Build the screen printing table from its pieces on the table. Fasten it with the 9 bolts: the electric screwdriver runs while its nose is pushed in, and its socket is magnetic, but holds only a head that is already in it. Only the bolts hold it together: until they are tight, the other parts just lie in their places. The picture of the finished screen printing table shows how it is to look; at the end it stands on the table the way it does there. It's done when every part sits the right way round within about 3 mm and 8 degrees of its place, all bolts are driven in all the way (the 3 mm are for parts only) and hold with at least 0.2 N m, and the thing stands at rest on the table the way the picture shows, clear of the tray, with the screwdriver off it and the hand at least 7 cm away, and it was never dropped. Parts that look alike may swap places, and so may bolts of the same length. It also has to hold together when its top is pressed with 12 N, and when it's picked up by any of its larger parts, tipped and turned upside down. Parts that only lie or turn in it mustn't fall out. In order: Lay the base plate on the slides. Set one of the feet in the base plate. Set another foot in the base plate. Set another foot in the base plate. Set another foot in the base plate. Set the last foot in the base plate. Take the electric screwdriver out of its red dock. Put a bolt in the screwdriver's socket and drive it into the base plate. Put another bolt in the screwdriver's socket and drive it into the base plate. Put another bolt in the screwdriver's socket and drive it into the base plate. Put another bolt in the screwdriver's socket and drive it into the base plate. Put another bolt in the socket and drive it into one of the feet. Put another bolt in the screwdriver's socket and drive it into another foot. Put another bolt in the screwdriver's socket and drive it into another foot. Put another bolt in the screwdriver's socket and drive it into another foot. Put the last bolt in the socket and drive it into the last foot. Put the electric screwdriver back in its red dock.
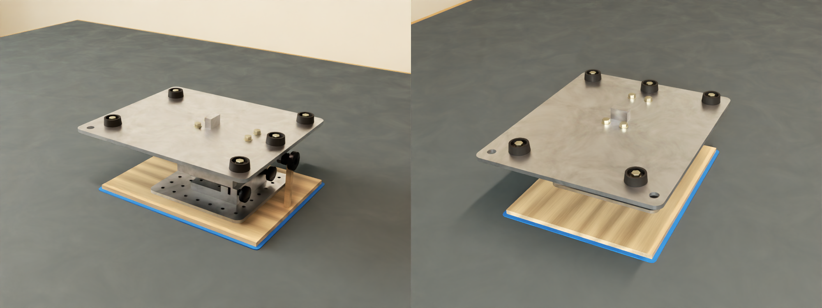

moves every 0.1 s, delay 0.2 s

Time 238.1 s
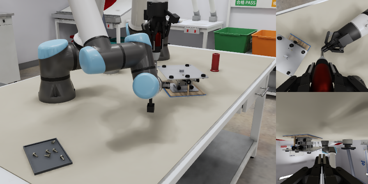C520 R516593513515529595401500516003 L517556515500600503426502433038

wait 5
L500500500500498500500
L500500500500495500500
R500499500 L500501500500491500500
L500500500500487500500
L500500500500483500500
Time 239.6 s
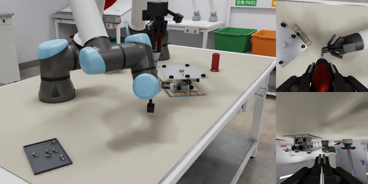C520 R516593513515529595401500516003 L517557515500600503457502410038

L500500500500480500500
L500500500500480500500
L500500500500480500500
L500500500500480500500
L500500500499480500500
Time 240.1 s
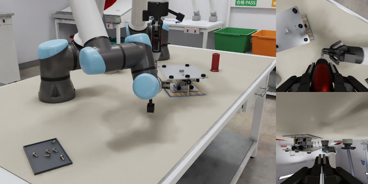C520 R516593513515529595401500516003 L517556515499600503494503400038

L500500500499480500500
L500500500500480500500
L500500500500482500500
L500500500500485500500
L500500500500488500500
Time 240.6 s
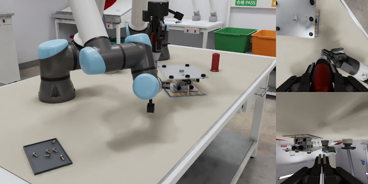C520 R516593513515528595401500516003 L517556515499600502532503405038

L500500500499492500500
L500499500499495500500
hold
L500500500
hold
